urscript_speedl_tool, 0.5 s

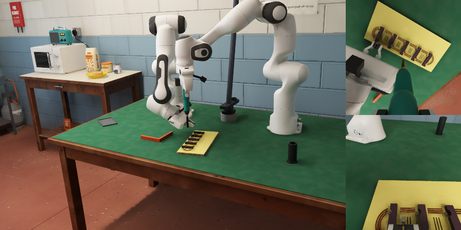R 65 654 1855, 85 45 -29, -32 0 -95, 2. L 37 452 1764, -1 100 0, 14 0 -99, 34. Camera 729, -2 30 95, 100 7 0

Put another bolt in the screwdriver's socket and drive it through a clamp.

speedl(in_tool([-0.028, 0.127, -0.055, -0.16, 0.37, 0.03]), a=5) # right
rq_move(253) # right
speedl(in_tool([-0.020, -0.048, -0.025, -0.01, 0.00, -0.26]), a=5) # left
rq_move(252) # left
